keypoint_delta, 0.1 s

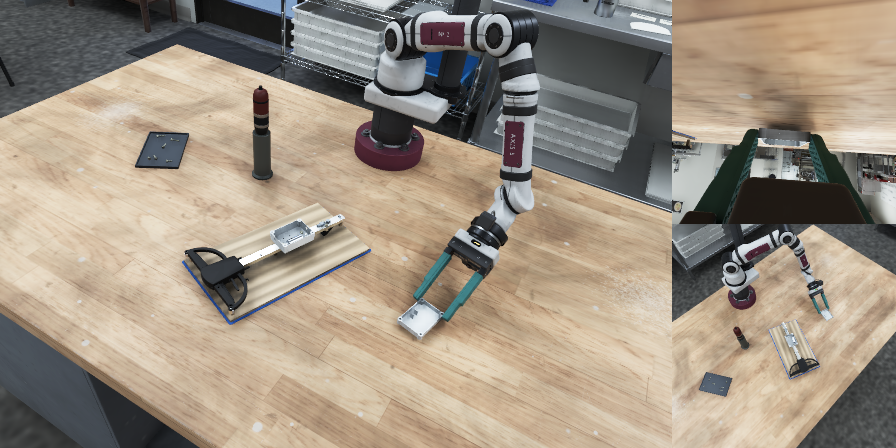R 224 667 571, -59 53 -61, 72 0 -70, 51. Camera 1448, 5 66 75, 100 -8 0

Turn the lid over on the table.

R496479500503503503487486501
